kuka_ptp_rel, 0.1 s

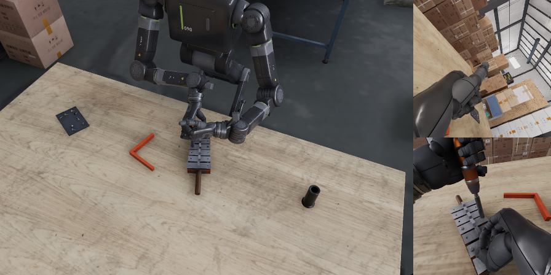R joints 32 4 -77 105 -18 -81 118, 377 156 49, 27 62 -74, 92 -39 1, 0, tips 18 39 106, 19 50 107, 7 45 64, -10 42 58, -22 41 52. L joints 15 25 -8 96 117 -54 22, 463 107 223, -21 -95 24, -97 23 6, 0, tips 66 -94 79, 22 -35 68, 5 -30 61, -11 -29 61, -30 -50 74. Torso joints 282. Base. Camera 1167 517 1083, -58 -25 -77, -40 91 1

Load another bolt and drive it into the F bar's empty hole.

L: PTP_REL {A1 -0.54, A2 -0.31, A3 0.19, A4 0.39, A5 0.20, A6 -0.07, A7 -0.52}
